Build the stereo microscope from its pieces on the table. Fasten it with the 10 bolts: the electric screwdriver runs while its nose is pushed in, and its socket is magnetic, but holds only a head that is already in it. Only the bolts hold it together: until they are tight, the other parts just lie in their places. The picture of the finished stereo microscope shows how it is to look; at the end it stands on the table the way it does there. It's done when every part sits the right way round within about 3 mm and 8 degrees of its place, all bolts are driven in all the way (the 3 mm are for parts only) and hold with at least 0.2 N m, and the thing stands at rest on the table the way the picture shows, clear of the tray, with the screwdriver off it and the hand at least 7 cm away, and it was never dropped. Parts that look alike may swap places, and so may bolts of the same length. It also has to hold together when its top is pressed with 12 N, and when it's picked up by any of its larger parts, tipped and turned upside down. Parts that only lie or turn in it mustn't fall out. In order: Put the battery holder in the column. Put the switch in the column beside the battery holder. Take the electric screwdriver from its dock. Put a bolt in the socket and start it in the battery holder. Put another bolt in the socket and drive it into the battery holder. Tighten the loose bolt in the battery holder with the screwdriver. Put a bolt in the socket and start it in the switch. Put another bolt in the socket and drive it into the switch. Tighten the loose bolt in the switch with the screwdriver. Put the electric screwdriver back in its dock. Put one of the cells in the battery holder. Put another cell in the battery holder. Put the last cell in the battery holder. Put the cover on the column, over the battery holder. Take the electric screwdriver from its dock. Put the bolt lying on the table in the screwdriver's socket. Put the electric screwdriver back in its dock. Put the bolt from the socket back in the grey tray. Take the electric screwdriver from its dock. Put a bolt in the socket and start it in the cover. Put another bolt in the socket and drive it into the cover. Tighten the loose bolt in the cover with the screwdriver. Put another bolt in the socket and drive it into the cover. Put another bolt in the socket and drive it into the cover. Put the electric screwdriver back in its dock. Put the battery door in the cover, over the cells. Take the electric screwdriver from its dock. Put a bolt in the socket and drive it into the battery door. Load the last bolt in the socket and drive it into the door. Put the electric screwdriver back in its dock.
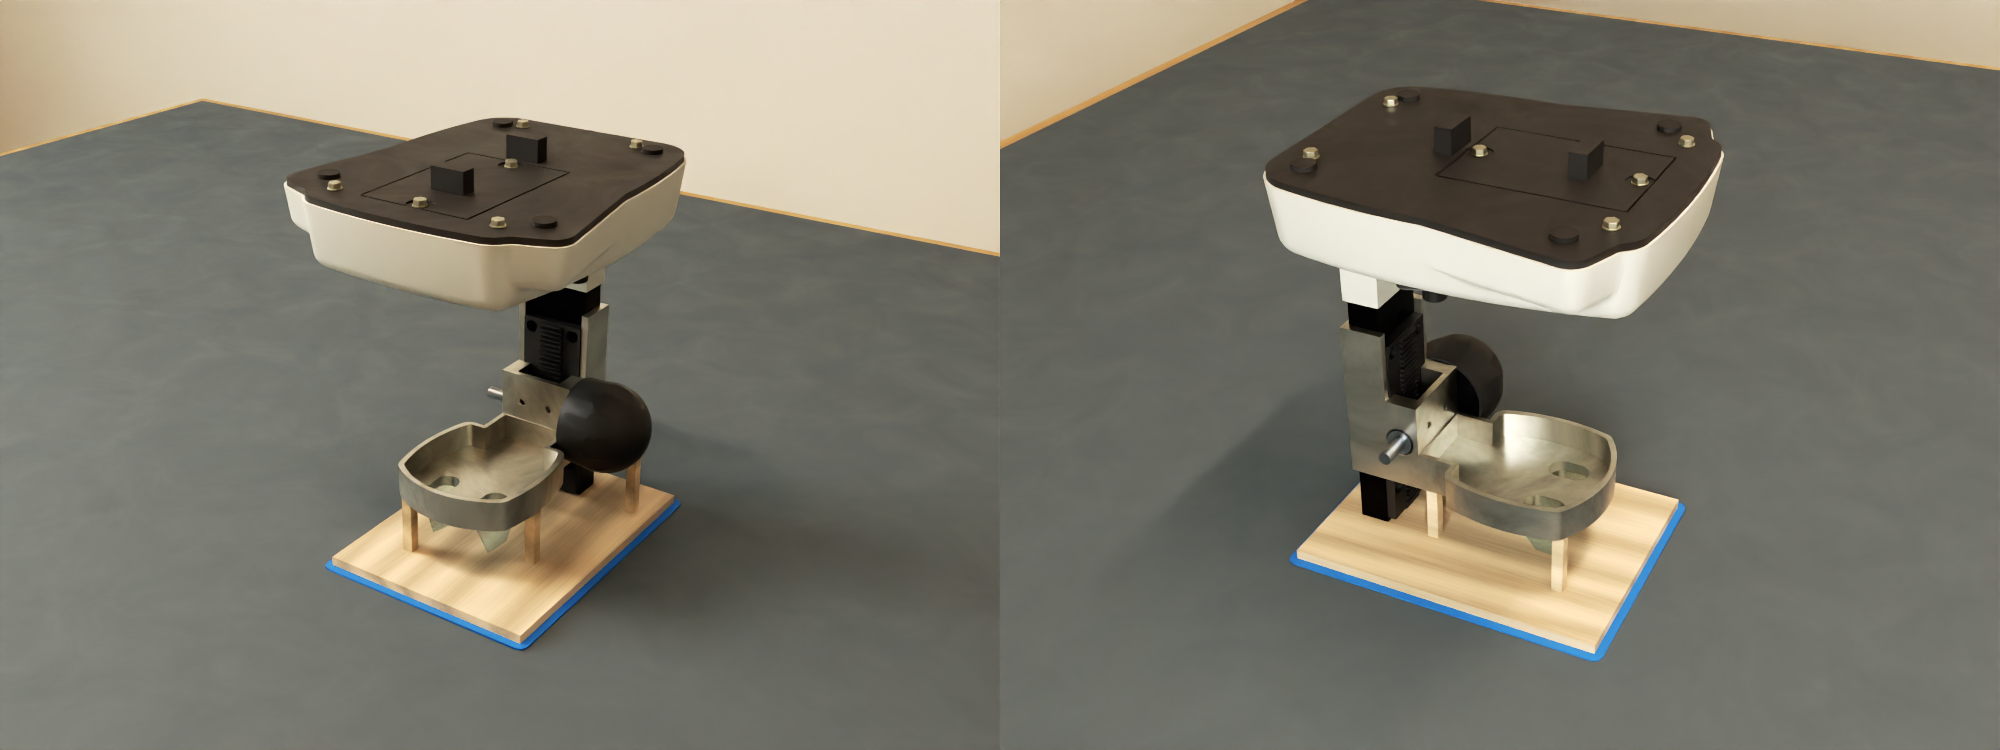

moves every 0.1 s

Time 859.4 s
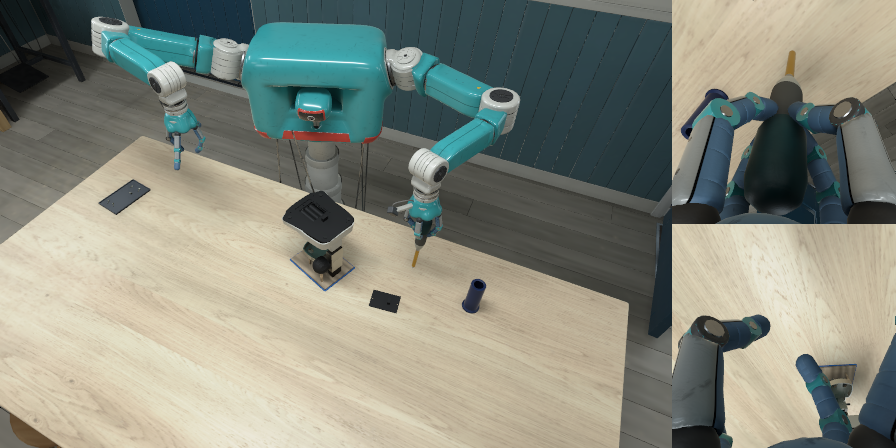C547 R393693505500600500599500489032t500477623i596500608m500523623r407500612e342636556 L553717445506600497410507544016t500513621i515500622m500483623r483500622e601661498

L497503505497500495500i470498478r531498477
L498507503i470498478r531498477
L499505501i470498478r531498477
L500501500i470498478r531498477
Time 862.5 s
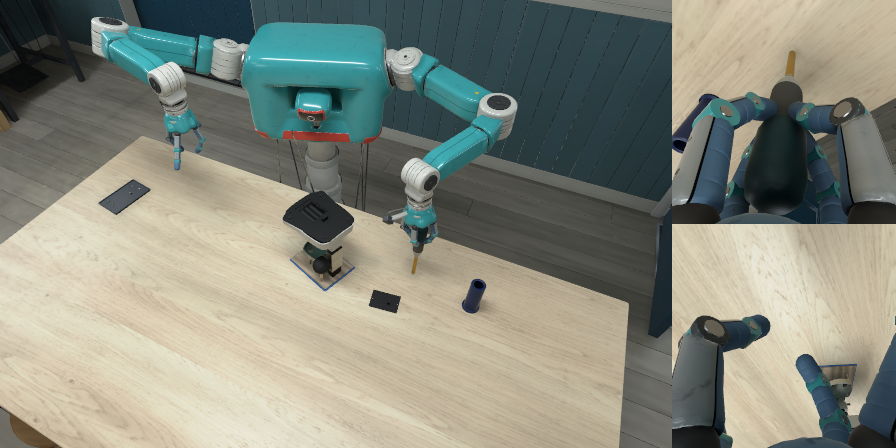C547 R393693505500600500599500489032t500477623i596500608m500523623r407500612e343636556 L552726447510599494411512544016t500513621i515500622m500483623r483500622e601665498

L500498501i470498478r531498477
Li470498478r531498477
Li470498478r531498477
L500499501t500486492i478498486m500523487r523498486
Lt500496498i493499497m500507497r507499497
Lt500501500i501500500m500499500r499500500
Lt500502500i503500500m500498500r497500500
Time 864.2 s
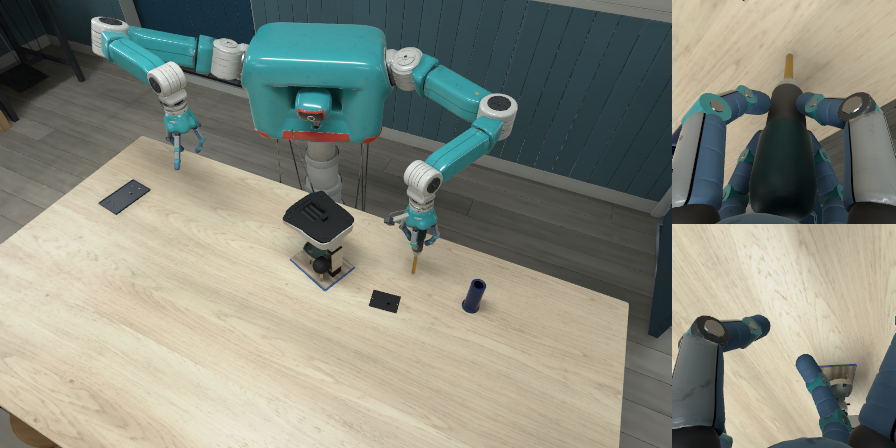C547 R393693505500600500599500489032t500477623i596500608m500523623r407500612e343636556 L552728447507600496410508544030t500522623i522500623m500478623r478500623e601666498

L501503500503500505500
L502502500502500504500
L502501501501500503500
L501499501501500502500
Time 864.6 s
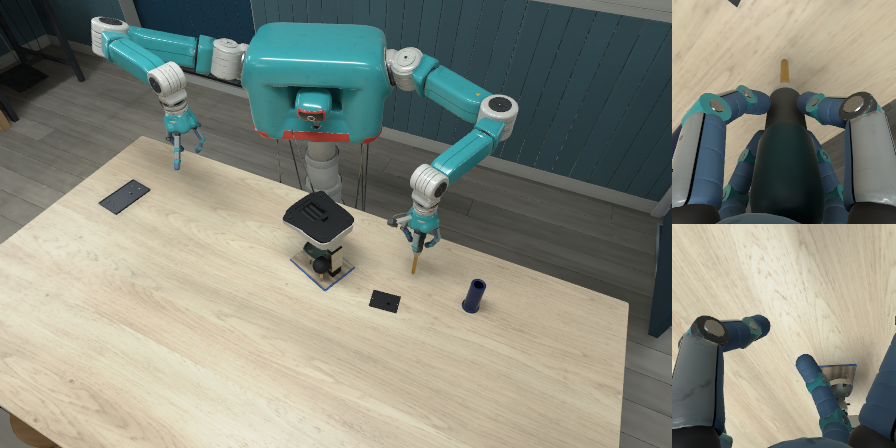C547 R393693505500600500599500489032t500477623i596500608m500523623r407500612e343636556 L552729447501600499410501544031t500522623i522500623m500478623r477500623e602667499

hold
hold
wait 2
L500500501
L500503501
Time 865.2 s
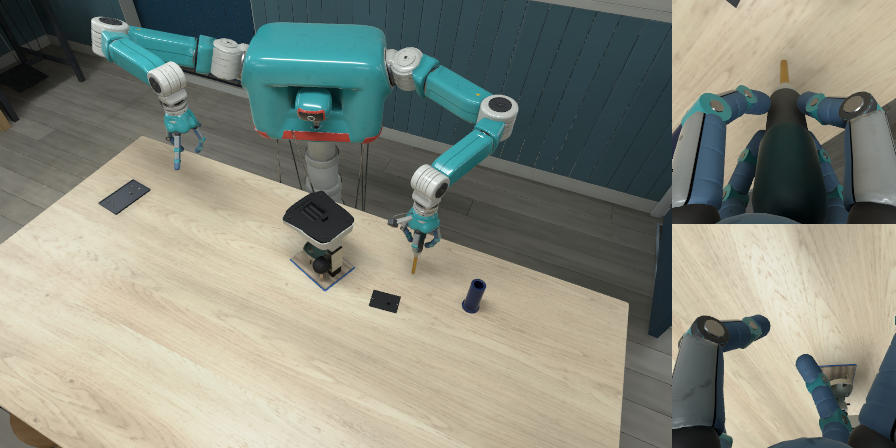C547 R393693505500600500599500489032t500477623i596500608m500523623r407500612e343636556 L552730447501600500410501544031t500522623i522500623m500478623r477500623e602667499

L500504501
L499504501
L500504501
L501504501
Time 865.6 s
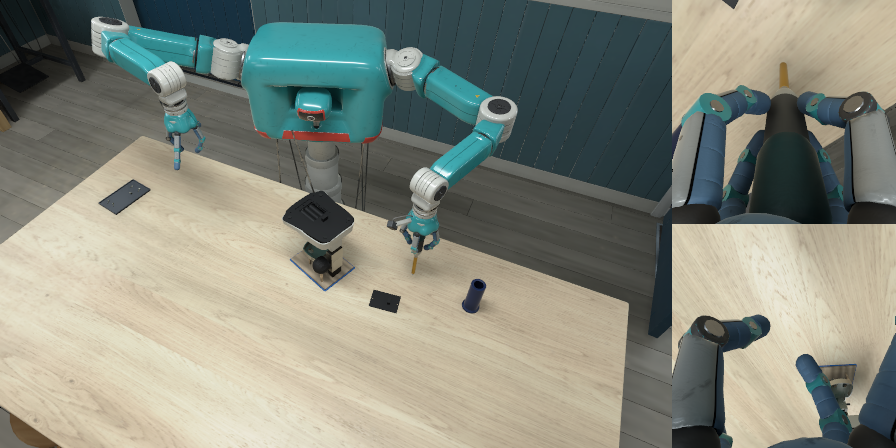C547 R393693505500600500599500489032t500477623i596500608m500523623r407500612e343636556 L552732447501600500410501544031t500522623i522500623m500478623r477500623e602668499

L500498501
L500497501
hold
hold
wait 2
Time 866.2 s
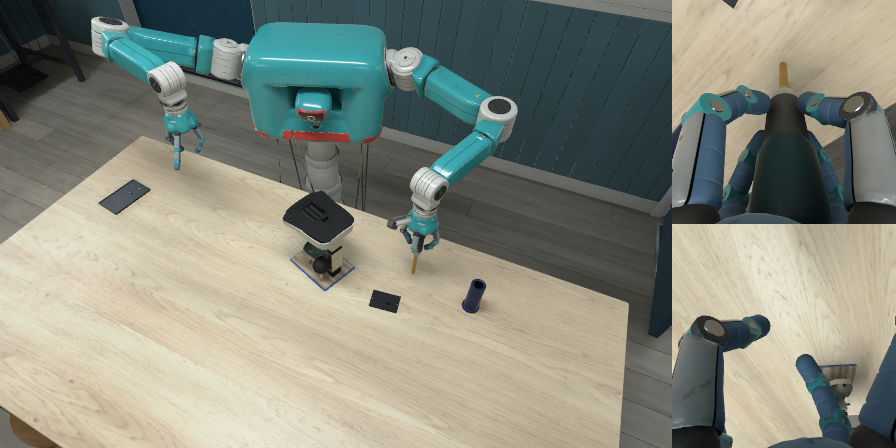C547 R393693505500600500599500489032t500477623i596500608m500523623r407500612e343636556 L552732447501600500410501544031t500522623i522500623m500478623r477500623e602668499

Lt500498500i499500500m500501500r502500500
Lt500495500i496500500m500505500r505500500
hold
Lt500501500i496500500m500505500r505500500
Lt500501499i498500500m500500499r500500499
Lt500491496i490500496m500511495r512500495
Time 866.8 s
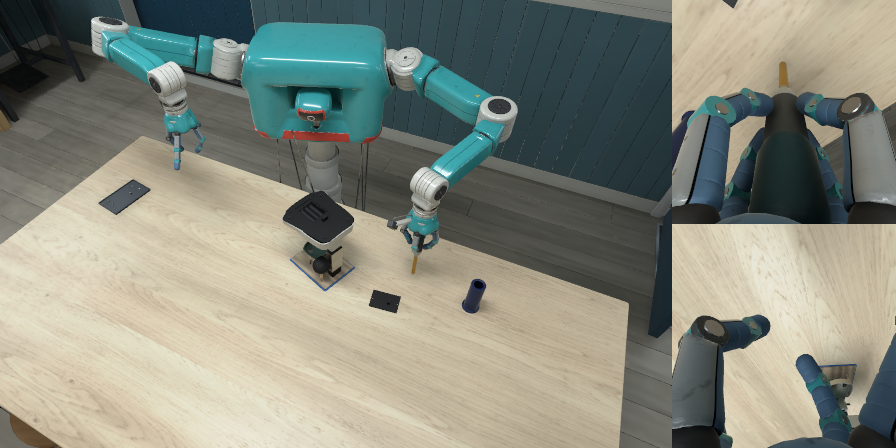C547 R393693505500600500599500489032t500477623i596500608m500523623r407500612e343636556 L552732447501600500410501544027t500521623i519500623m500481623r479500624e602668499

Lt500481491i478500487m500523486r524500486
Lt500474486i468500478m500533478r534500477
Li469500478m500532478
Lt500476486m500532478
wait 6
Lt500476485
hold
hold
hold
hold
hold
Li470499479
Li470499479
Li470499479r533499477
Li470499479r533499477
Li470499479r533499477
Li470499479r533499477
Li470499479r533499477
Li470499479r533499477
Li470499479r533499477
Li470499479r533499477
Li470499479r533499477
Li470499479r533499477
Li470499479r533499477
Li470499479r533499477
Li470499479r533499477
Li470499479r533499477
Li470499479r532499477
Li470499479r532499477
Li470499480r533499478
Li470499480r532499478
Li470499480r532499478
Li470498480r532498478
Li470498480r532498478
Li470498480r532498478
Li470498480r532498478
Li470498480r532498478
Li470498480r532498478
Li470498480r532498478
Li470498480r532498478
Li470498480r532498478
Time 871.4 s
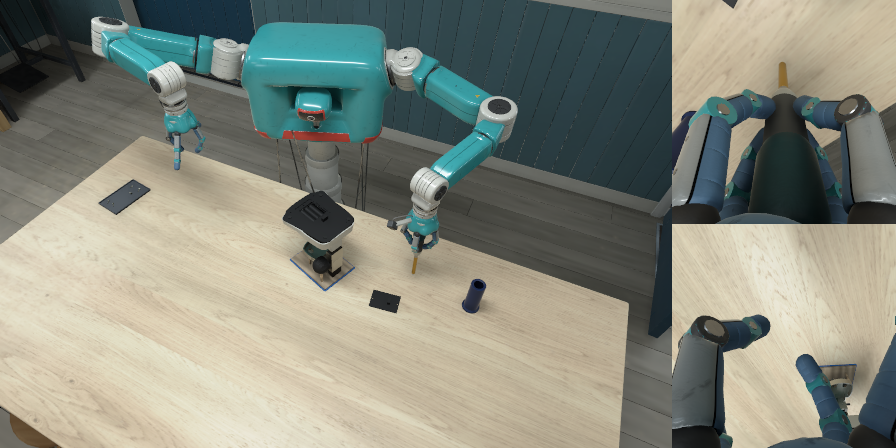C547 R393693505500600500599500489032t500477623i596500608m500523623r407500612e343636556 L552732447501600500410501544022t500518623i518500622m500482622r481500623e602668499

Li470498480r532498478
Li470498480r532498478
Li470498480r532498478
Li470498480r532498478
Li470498480r532498478
Li470498480r532498478
Li470498480r532498478
Li470498480r532498478
Li470498480r532498478
Li470498480r532498478
Li470498480r532498478
Li470498480m500531479r532498478
Li470497480r532498478
Li470497480r532498478
Li470497480r532497478
Li470497480r532497478
Li470497480r532497478
Lt500475484i470497480r532497478
Li470497480r532497478
Li470497480r532497478
Li470497480r532497478
Li470497480r532497478
Li470497480r532497478
Li470497480r532497478
Li470497480r532497478
Li470497480r532497478
Li470497480r532497478
Li470497480r532497478
Li470497480r532497478
Li470497480r532497478
Li470497480r532497478
Li470497480r532497478
Li470497480r532497478
Li470497480r532497478
Rm500501500 Li470497480r532497478
Rt500492503m500508503 Li470497480r532497478
Rt500475505m500525505 Li470497480r532497478
Rt500459502m500540502r498500498 Li470497480m501532478r532497478
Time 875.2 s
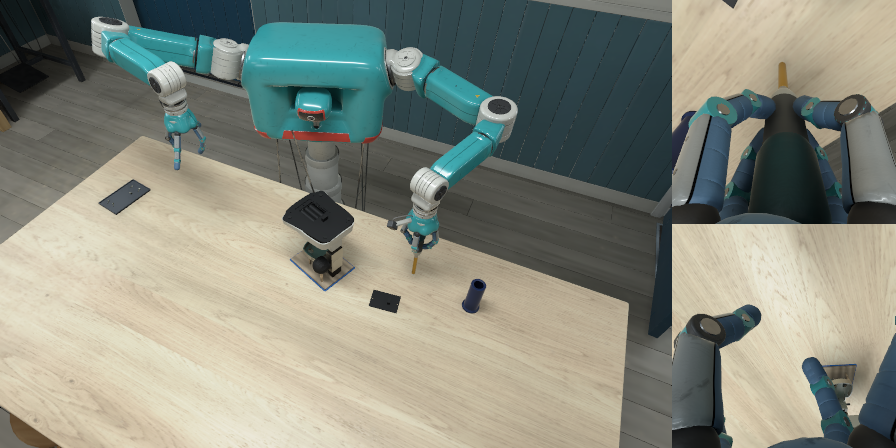C547 R393693505500600500599500489061t500462628i596500608m500536627r407500612e343636556 L552732447501600500410501544022t500518623i518500622m500482622r481500623e602668499

Rt500460497m500542497 Li470496480m501532478r532497478
Li470496480m501532478r532497478
Rt500486496r495500496 Li470496480m501532478r532497478
Li470496480m501532478r532496478
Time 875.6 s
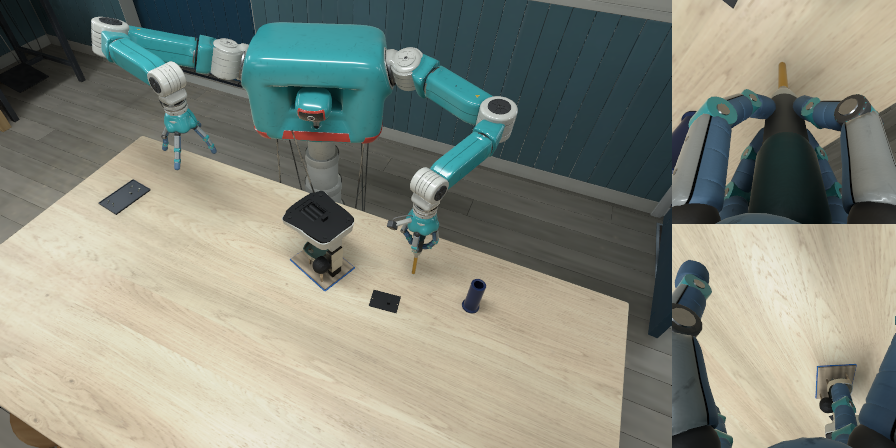C547 R393693505500600500599500489126t500428624i596500608m500571624r407500612e343636556 L552732447501600500410501544022t500518623i518500622m500482622r481500623e602668499

Li470496480m501532478r532496478
Rt500500499 Li470496480m501532478r532496478
Rt500501500 Li470496480m501532478r532496478
Li470496480m501532478r532496478
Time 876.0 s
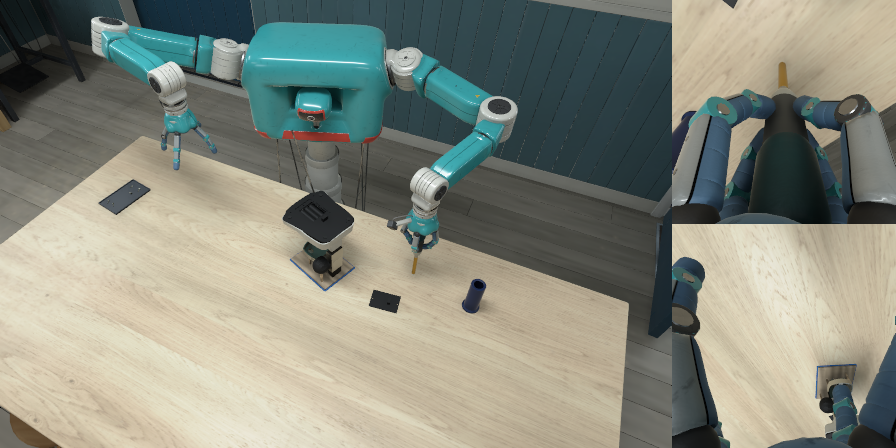C547 R393693505500600500599500489126t500427623i596500608m500572623r404500609e343636556 L552732447501600500410501544022t500518623i518500622m500482622r481500623e602668499

R501502500500503498500t500507500m500494500 Li470496480m501532478r532496478
R504509500500509494500t500513500m500488500 Li470496480m501532478r532496478
R508518498500517488500t500512500 Li470496480m501532478r532496478
R511529496502527481500t500510500m500490500 Li470496480m501532478r532496478
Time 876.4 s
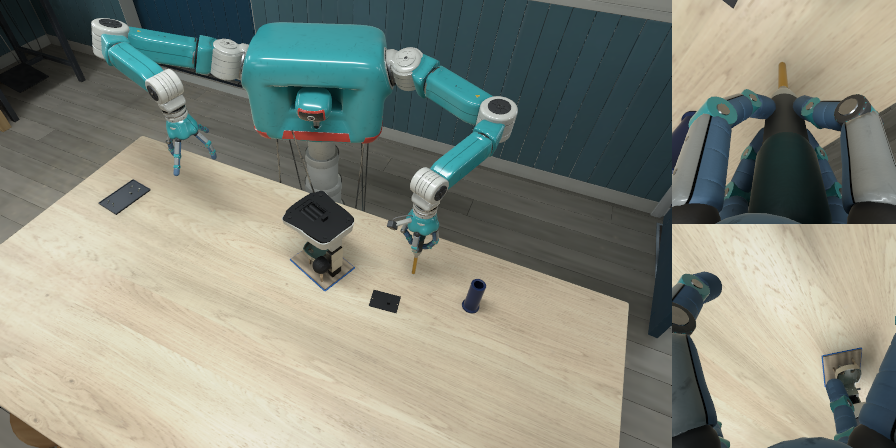C547 R396699504513599499595488471108t500440623i596500608m500561624r404500609e342638557 L552732447501600500410501544022t500518623i518500622m500482622r481500623e602668499

R513538494504533475500t500506500m500490500 Li470496480m501532478r532496478
R514541494507535473500t500505500m500489500 Li470496480m501532478r532496478
R514541495511535473500t500505500m500489500 L501497501i470496480m501532478r532496478
R514542496514534472500t500506500m500489500 L501495501i470496480m501532478r532496478
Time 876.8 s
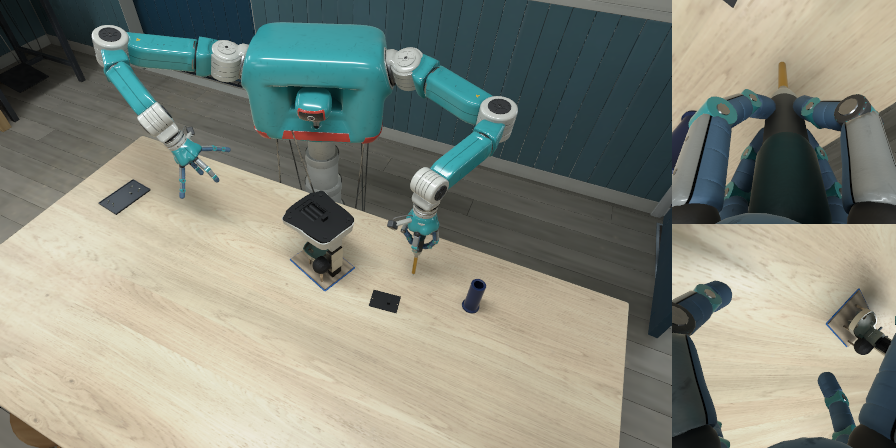C547 R403717501549587496557464426089t500446623i596500608m500549624r404500609e339645560 L552732447501600500410501544022t500518623i518500622m500482622r481500623e602668499

R515542496517531472500t500507500m500489497 L500489500i470496480m501532478r532496478
R515541496520529472500t500508500m500489493 L498478500i470496480m501532478r532496478
R513537496519524475500t500508499m500488489 L495467502i470496480m501532478r532496478
R510528497515518480500t500507497m500489490 L489459506500500502500i470496480m501532478r532496478
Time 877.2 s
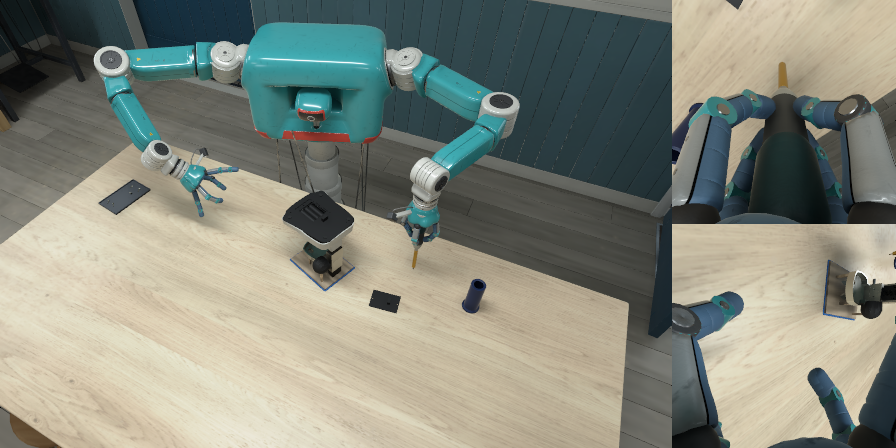C547 R410734499577564492509477403065t500456623i596500608m500534615r404500609e338658555 L551722447500600500410500544022t500518623i518500622m500482622r481500623e602665499

R507516499510511487500t500508495m500489494 L482454509500500504500i470496480m501532478r532496478
R503506500505505494500t500510492m500489497 L475453512501500504500i470496480m501532478r532496478
Rt500513490m500490499 L470453513501500504500i470496480m501532478r532496478
Rt500511493m500487500 L469452514501500505500i470496480m501532478r532496478
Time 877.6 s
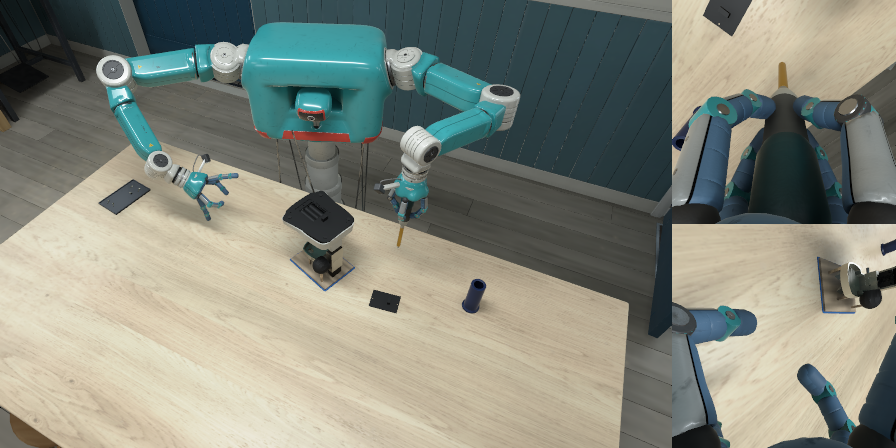C547 R411737498581557491501483401040t500469613i596500608m500522611r404500609e338664554 L539703452494600500410494544022t500518623i518500622m500482622r482500623e600658497

Rt500508496m500492500 L470450515500500505500i470496480m501532478r532496478
Rt500505499 L472451516500500505500i470496480m501532478r532496478
Rt500505499m500496499 L473453516501500505500i470496480m501532478r532496478
Rt500505500 L472454516501500505500i470496480m501532478r532496478
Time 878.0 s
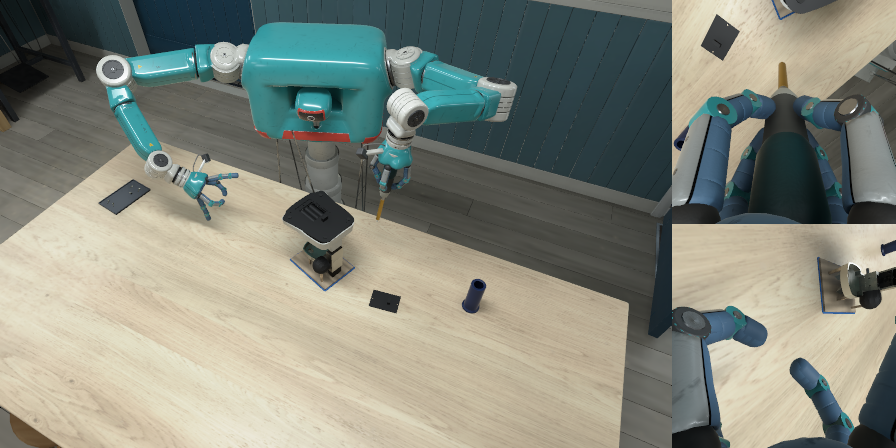C547 R411737498581557491501483401025t500477611i596500608m500515611r404500609e338663554 L527683459486599501411487544022t500518623i518500622m500482622r482500623e595650495

Rt500507500m500498500 L469459516501500505500i470496480m501532478r532496478
L464470519501500506500i470496480m501532478r532496478e482486493
Rt500505500 L458483522501500507500i470496480m501532478r532496478
Rt500504500 L454494523501500507500i470496480m501532477r532496478
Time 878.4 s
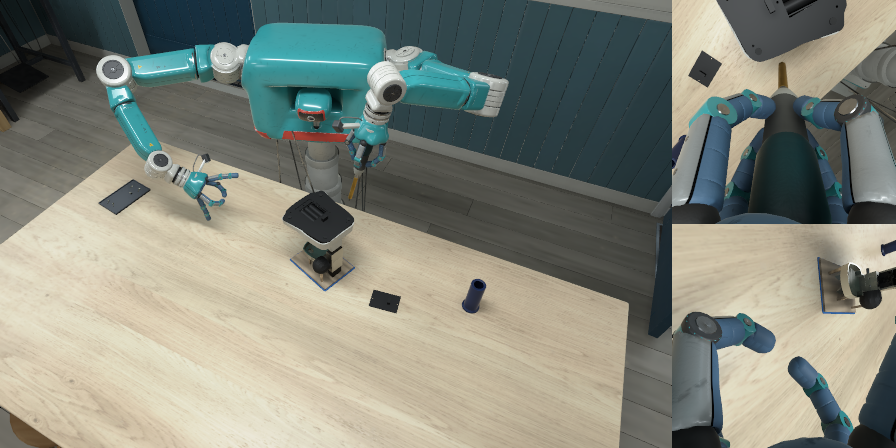C547 R411737499581558491501483401017t500483611i596500608m500514611r404500609e338664554 L510673467478597502413479544022t500518623i518500622m500482622r482500623e587645491

Rt500500499m500498499 L451500522501500508500i470496480m501532477r532496478
Rt500502498i499500501m500494497r501500501 L449502522501500508500i470496480m501532477r532496478
Rt500504496i497500503m500491494r504500504 L449502522501500508500i470496480m501532477r532496478
Rt500505497i495500504r507500506 L450502523501500509500i470496480m501533477r532496478
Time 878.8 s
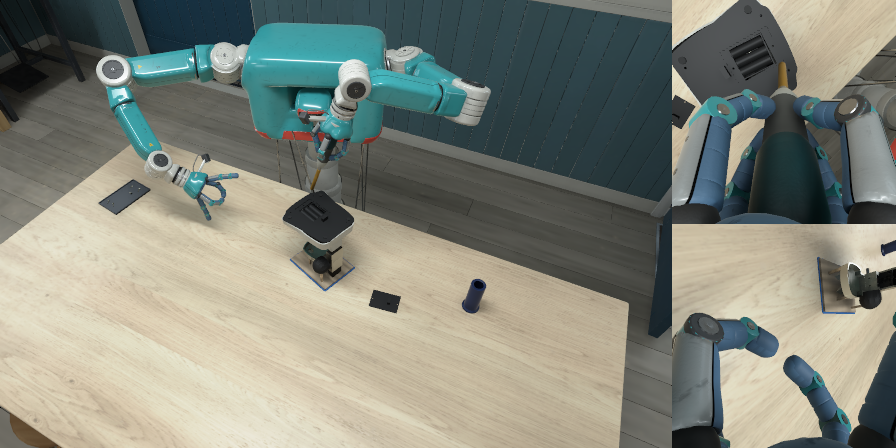C547 R411737498581558491501483401008t500486609i595500610m500508608r406500611e338663554 L488675476467594504416468543022t500518623i518500622m500482622r482500623e575646486

Rt500501502i501500499m500504502r501500500 L451505524500500509500i470496480m501533477r532496478
Rr497500497 L454512523500500508500i470495480m501533477r532496478
Rr497500497 L455518522501500508500i470495480m501532477r532496478
Rm500504502r495500496 L455520520501500508500i470495480m501533477r532496478
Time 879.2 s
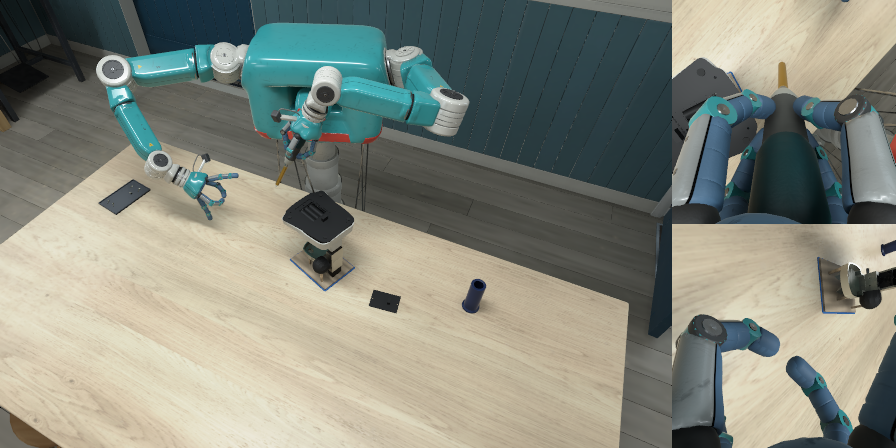C547 R411737498581558491501483401013t500486611i596500609m500512610r408500613e338663554 L467681485455589505420458543022t500518623i518500622m500482622r482500623e563650482

L454520520501500507500i470495480m501533477r532495478
L453520520501500507500i470495480m501533477r532495478
L455521519500500507500i470495480m501532477r532495478
L460521518500500507500i470495480m501532478r532495478
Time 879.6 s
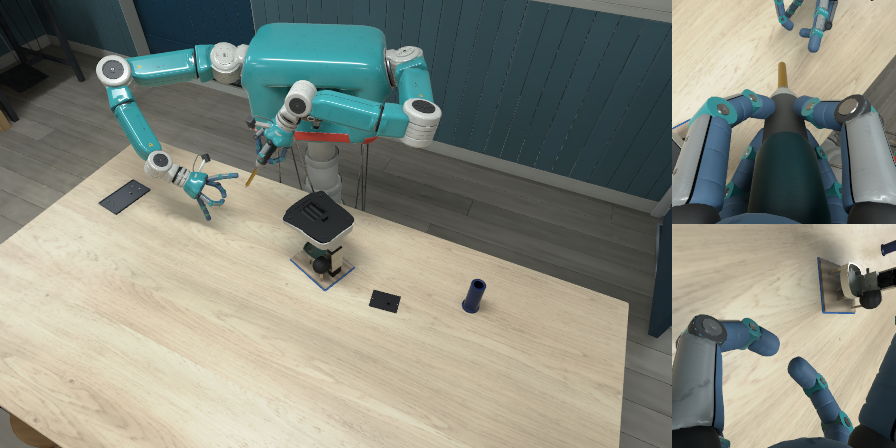C547 R411737498581558491501483401014t500486611i596500608m500514611r404500609e338663554 L446691493447584506425450543022t500518623i518500622m500482622r482500623e548657481

L469519515500500505500i470495480m501533477r532495478
L479517509i470495480m501533477r532495478e484509502
L486516504500500501500i470495480m501532477r532495478
L488515502t500476484i470495480m501532478r532495478
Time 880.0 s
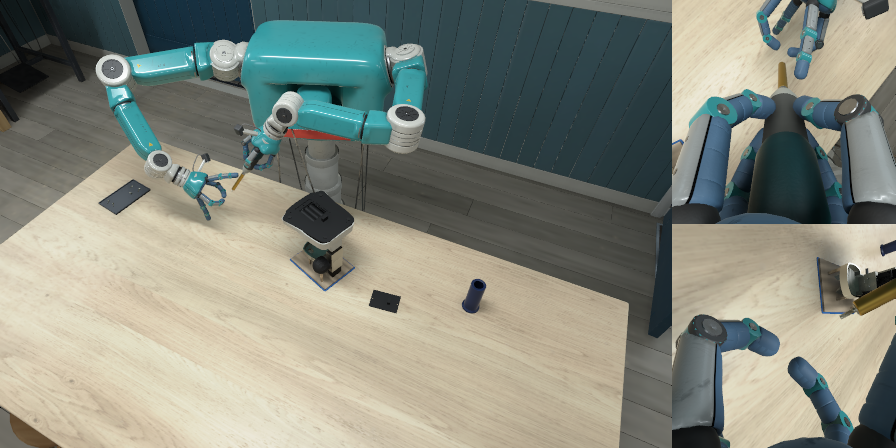C547 R411737499581557491501483401014t500486611i596500608m500514611r404500609e338663553 L437700497444583506427447542022t500518622i518500622m500482622r482500623e539662481

L489515501i470495480m501532478r532495478
L492509500i470495480m501532477r532495478
L496505501i470495480m501532478r531495478
Li470495480m501532478r531495478
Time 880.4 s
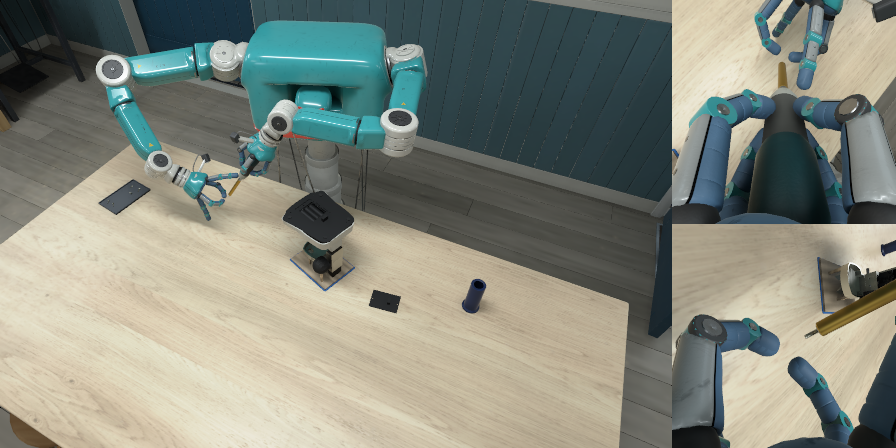C547 R411737499581557491501483401014t500486611i596500608m500514611r404500609e338663553 L434704496444583506427447543022t500518622i518500622m500482622r482500623e536665482

L500498501i470495480m501532478r531495478
Li470495480m501532478r531495478
Li470495480m501532478r531495478
Li470495480m501532478r531495478
Li470495480m501532478r531495478
Li470495480m501532478r531495479
Li470495480m501532478r531495479
Li470495480m501532478r531495479
Li470495480m501532478r531495479
Li470495480m501532478r531495479
Li470495480m501532478r531495479
Li470495480m501532478r531495479
Lt500476485i470495480m501532478r531495479
Li470495480m501532478r531495479
Li470495480m501532478r531495479
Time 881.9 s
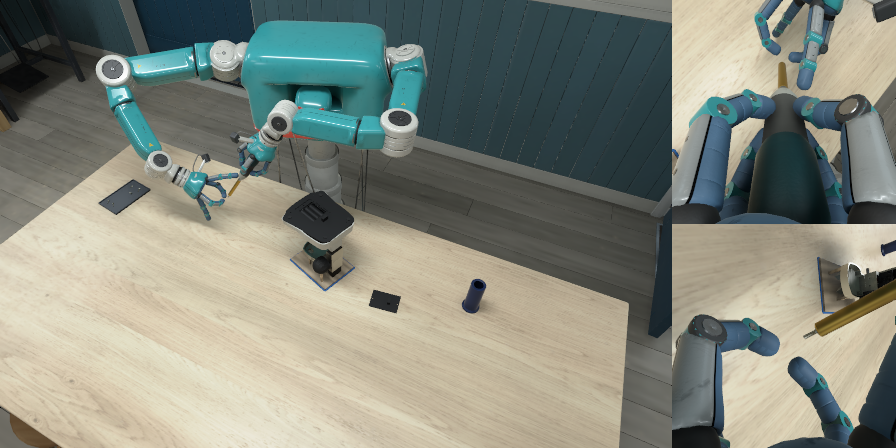C547 R411737498581557491501483401014t500486611i596500608m500514611r404500609e338663553 L434704496444583506427447543022t500518622i518500622m500482622r482500623e536665482

Li470495480m501532478r531495479
Li470495480m501532478r531495479
Li470495480m501532478r531495479
Li470494480m501532478r531495479
Li470494480m501532478r531495479
Li470494480m501532478r531494479
Li470494480m501532478r531494479
Li470494480m501532478r531494479
Li470494480m501532478r531494479
Li470494480m501532478r531494479
Li470494480m501532478r531494479
Li470494480m501532478r531494479
Li470494480m501532478r531494479
Li470494480m501532478r531494479
Li470494480m501532478r531494479
Li470494480m501532478r531494479
Li470494480m501532478r531494479
Li470494480m501532478r531494479
L499498501i470494480m501532478r531494479
L498499501i470494480m501532478r531494479
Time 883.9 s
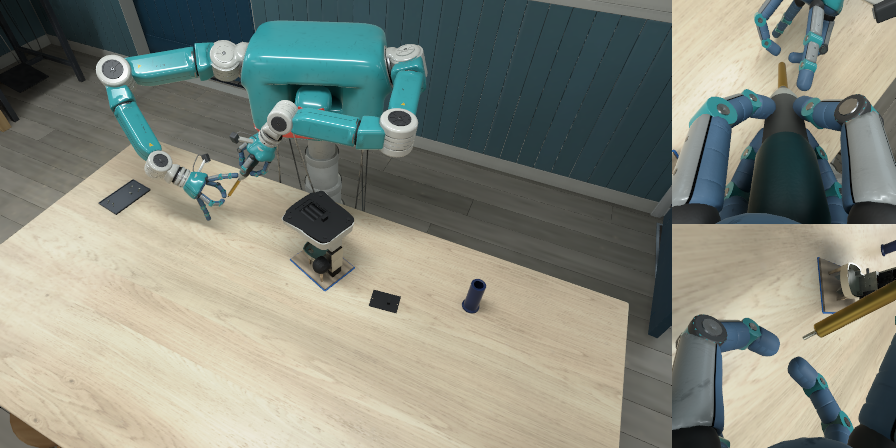C547 R411737498581557491501483401014t500486611i596500608m500514611r404500609e338663553 L434704496444583506427447543022t500518622i518500622m500482622r482500623e535665482

L497499501i470494480m501532478r531494479
L496499501i470494480m501532478r531494479
L495499501i470494480m501532478r531494479
L496500501i470494480m501532478r531494479
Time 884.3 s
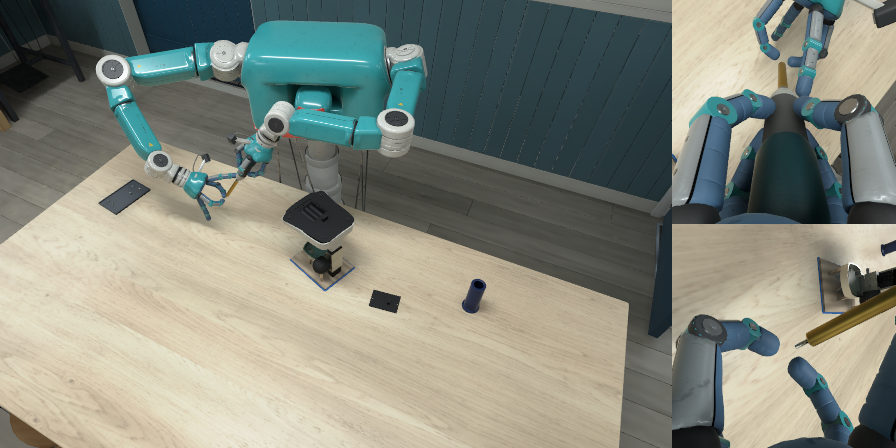C547 R411737498581557491501483401014t500486611i596500608m500514611r404500609e338663553 L432705496444583506427447543022t500518622i518500622m500482622r482500623e534666483

L497500501i470494480m501532478r531494479
L498500501i470494480m502532478r531494479
L499500501t500477485i470494480m502532478r531494479
L499500501i470494480m502532478r531494479
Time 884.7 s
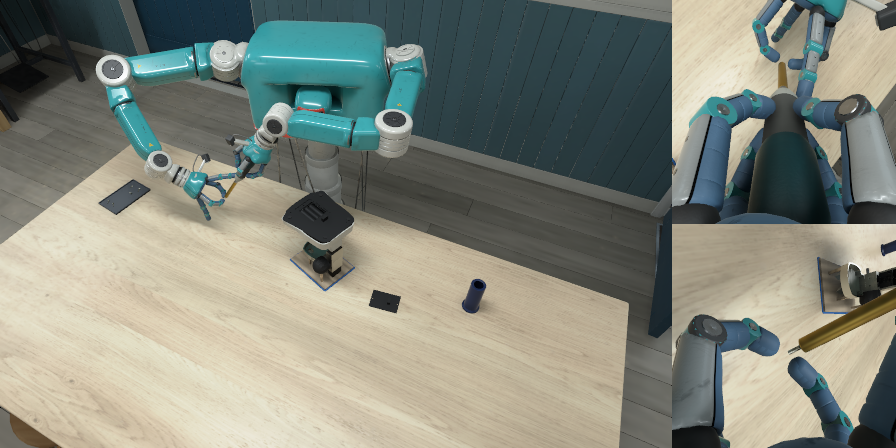C547 R411737498581557491501483401014t500486611i596500608m500514611r404500609e338663553 L431706496444583506427447543022t500518622i518500622m500482622r482500623e533666483

L500500501i470494480m502532478r531494479
L500499501i470494480m502532478r531494479
Li470494480m502532478r531494479
Li470494480m502532478r531494479
Li470494480m502532478r531494479
Li470494480m502532478r531494479
Li470494480m502532478r531494479
Li470494480m502532478r531494479
Li470493480m502532478r531494479
Li470493480m502532478r531493479
Li470493480m502532478r531493479
Li470493480m502532478r531493479
Li470493480m502532478r531493479
Li470493480m502532478r531493479
Li470493480m502532478r531493479
Li470493480m502532478r531493479
Li470493480m502532478r531493479
Li470493480m502532478r531493479
Li470493480m502532478r531493479
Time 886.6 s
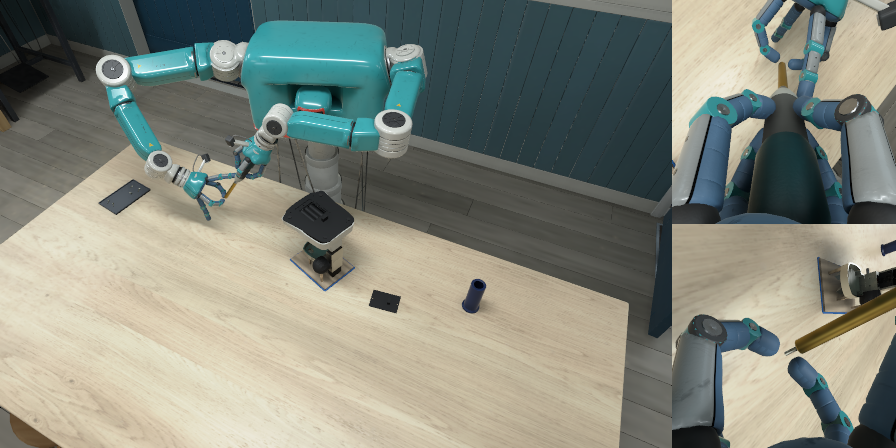C547 R411737498581557491501483401014t500486611i596500608m500514611r404500609e338663553 L431707496444583506427447543022t500518622i518500622m500482622r482500623e532667483

Li470493480m502532478r531493479
Li470493480m502532478r531493479
Li470493480m502532478r531493479
Li470493480m502532478r531493479
Li470493480m502532478r531493479
Li470493480m502532478r531493479
Li470493480m502532478r531493479
Li470493480m502532478r531493479
Li470493480m502532478r531493479
Li470493480m502532478r531493480
Li470493480m502532478r531493480
Li470493480m502532478r531493480
Li470493480m502532478r531493479
Li470493480m502532478r531493479
Li470493480m502532478r531493480
Li470493480m502532478r531493480
Li470493480m502532478r531493480
L499498502i470493480m502532478r531493479
Li470493480m502532478r531493479
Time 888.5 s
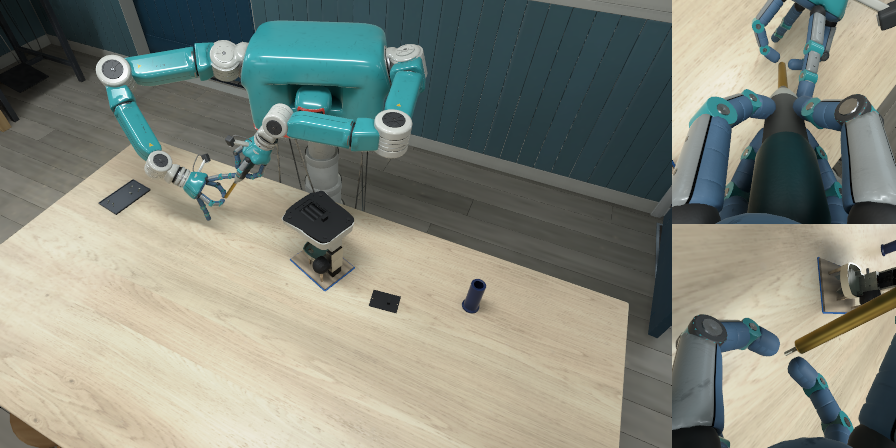C547 R411737498581557491501483401014t500486611i596500608m500514611r404500609e338663553 L430707497444583506427447543022t500518622i517500622m500482622r482500623e532667483

L499498502i470493480m502532478r531493479
L500498501i470493480m502532478r531493480
Li470493480m502532478r531493480
Li470493480m502532478r531493479
Li470493480m502532478r531492479
Li470492480m502532478r531492479
Lt500477486i470492480m502532478r530492480
Li470492480m502532478r530492480
Li470492480m502532478r530492480
Li470492480m502532478r531492480
Li470492480m502532478r530492480
Li470492480m502532478r530492480
Li470492480m502532478r530492480
Li470492480m502532478r530492480
Li470492480m502532478r530492480
Li470492480m502532478r530492480
Li470492480m502532478r530492480
Li470492480m502532478r530492480
Li470492480m502532478r530492480
Li470492480m502532478r530492480
Li470492480m502532478r530492480
Li470492480m502532478r530492480
Li470492480m502532478r530492480
Rt500505500m500496500 Li470492480m502532478r530492480
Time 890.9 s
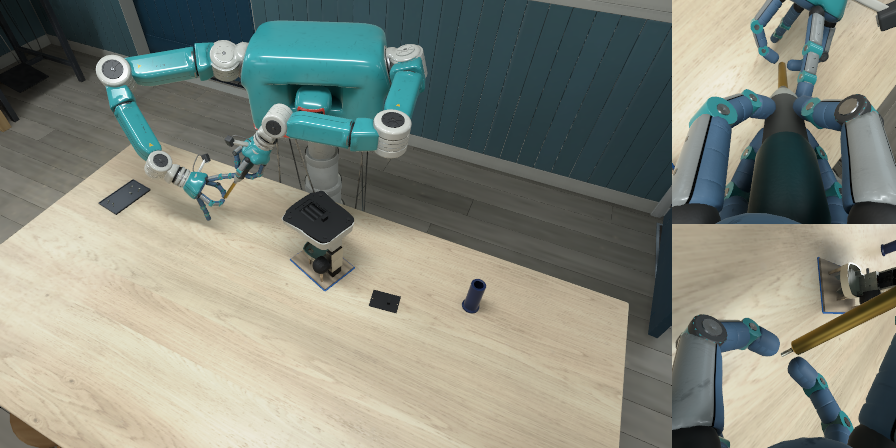C547 R411737498581557491501483401014t500486611i596500608m500514611r404500609e338663553 L430707497444583506427447543022t500518622i517500622m500482622r482500623e532667483

Rm500495500 Li470492480m502532478r530492480
Rt500505500 Li470492480m502532478r530492480
Rt500505500m500495500 Li470492480m502532478r530492480
Rt500505500m500495500 Li470492480m502532478r530492480
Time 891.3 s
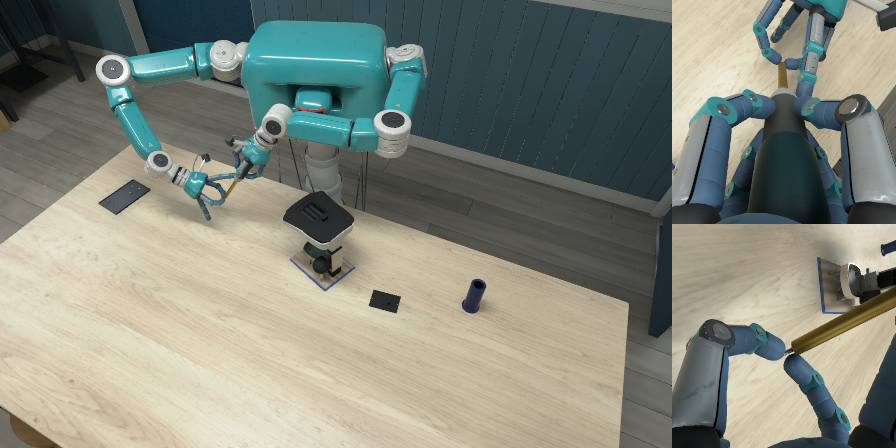C547 R411737498581557491501483401004t500492611i596500608m500509611r404500609e338663553 L430707497444583506427447543022t500518622i517500622m500482622r482500623e532667483

Rt500505500m500495500 Li470492480m502532478r530492480
Rt500502500m500497500 Lt500478486i470492480m502532478r530492479
Rt500502498i499500501m500497497r501500500 Li470492480m502532479r530492480
Rt500502497i497500503m500496496r503500502 Li470492480m502532479r530492480
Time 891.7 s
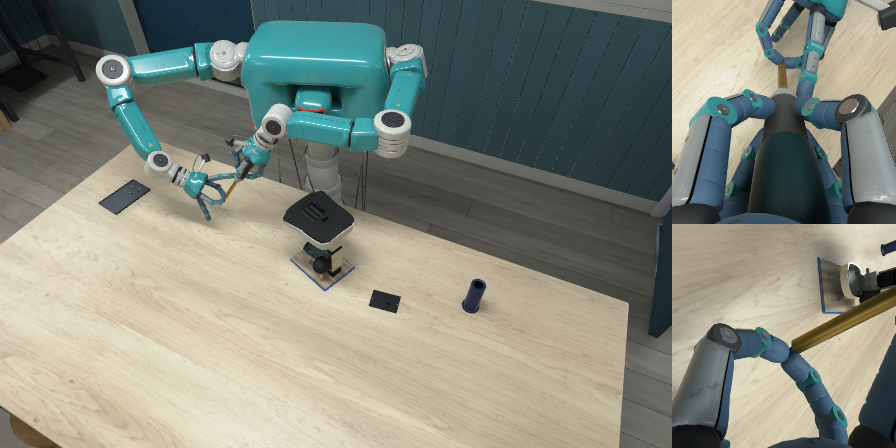C547 R411737498581557491501483401000t500495612i596500608m500506612r405500609e338663553 L430707497444583506426447543022t500518622i517500622m500482622r482500623e532667483

Rt500504497i496500503m500494496r504500504 Li470492480m502532478r530492480
Ri495500504r503500503 Li470492480m502533477r530492480
Ri495500504 Li470492480m502533477r530492480
Ri496500503r502500501 Li470492480m502532478r530492480
